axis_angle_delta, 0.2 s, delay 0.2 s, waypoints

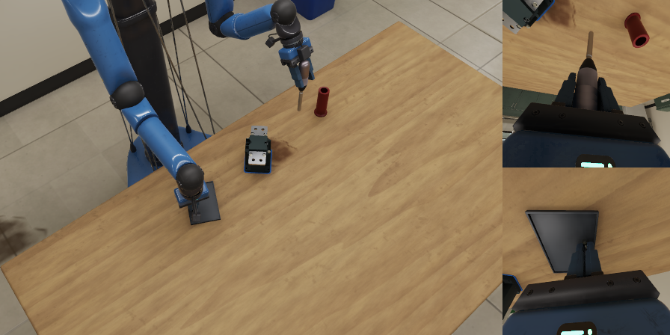R 489 -209 21, -21 6 -98, -28 -96 0, 7. L 478 261 265, 46 4 -89, -8 100 1, 39. Base. Camera 1242 -577 1359, -45 37 -81, 64 77 -1

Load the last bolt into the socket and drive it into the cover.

right position: 0.7 0.0 -0.4; rotation: -0.28 -0.96 0.00 7.2; gripper: 0.9
left position: 0.0 0.0 0.1; rotation: 0.31 -0.81 -0.49 0.4; gripper: 0.1
